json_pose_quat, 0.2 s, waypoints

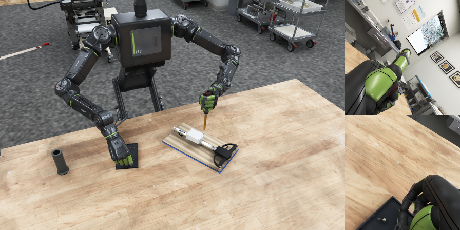R 597 -251 10, 9 22 -97, 99 6 10, 0, tips 18 40 105, 19 53 107, 7 45 63, -10 42 56, -22 42 51. L 588 46 272, 0 -100 9, -100 0 -8, 0, tips 66 -95 79, 22 -41 78, 5 -35 71, -11 -34 70, -29 -48 77. Base. Camera 1402 -387 907, -73 30 -62, 38 93 1
{"right": {"position": [0.597, -0.251, 0.010], "rotation": [0.042, -0.675, -0.728, -0.110], "gripper": 0.000, "thumb": [0.018, 0.040, 0.105], "index": [0.019, 0.053, 0.107], "middle": [0.007, 0.045, 0.063], "ring": [-0.010, 0.042, 0.056], "little": [-0.022, 0.042, 0.051]}, "left": {"position": [0.588, 0.046, 0.272], "rotation": [0.504, 0.457, -0.494, 0.542], "gripper": 0.000, "thumb": [0.066, -0.095, 0.079], "index": [0.022, -0.041, 0.078], "middle": [0.005, -0.035, 0.071], "ring": [-0.011, -0.034, 0.070], "little": [-0.029, -0.048, 0.077]}, "base": [0.000, 0.000, 0.000]}

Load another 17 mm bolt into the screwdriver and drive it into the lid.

{"right": {"position": [0.598, -0.251, 0.018], "gripper": 0.001, "thumb": [0.018, 0.045, 0.102], "index": [0.019, 0.050, 0.105], "ring": [-0.010, 0.043, 0.056], "little": [-0.021, 0.041, 0.052]}, "left": {"position": [0.591, 0.037, 0.272], "rotation": [0.505, 0.457, -0.493, 0.541], "thumb": [0.064, -0.096, 0.080], "index": [0.021, -0.041, 0.075], "middle": [0.005, -0.036, 0.067], "ring": [-0.011, -0.035, 0.066], "little": [-0.029, -0.048, 0.076]}}
